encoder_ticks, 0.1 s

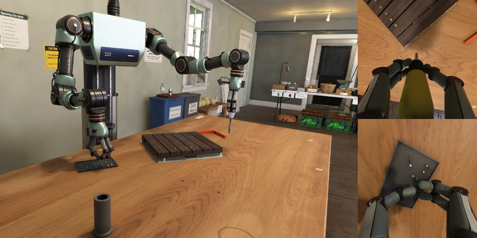R joints 5 11 95 12 -96 -15, 467 -293 794, 8 2 -100, 96 27 8, 5, tips 0 -12 129, 12 10 130, -12 10 130. L joints 58 4 46 3 -106 -66, 666 271 980, -3 -3 -100, -45 89 -1, 23, tips 0 20 145, 12 -18 146, -12 -22 146. Torso joints 761. Base. Camera 1333 -724 1168, -70 68 -21, 69 72 5
2108,2172,3135,2188,957,1883,5,0,-12,129,12,10,130,-12,10,130,2711,2091,2573,2082,839,1302,23,0,20,145,12,-18,146,-12,-22,146,761,0,0,2048

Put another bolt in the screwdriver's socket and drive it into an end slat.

2098,2161,3106,2176,1000,1882,5,0,-12,129,12,10,131,-12,10,131,2711,2091,2575,2082,838,1303,8,0,-2,136,12,-3,140,-12,-5,140,761,0,0,2048
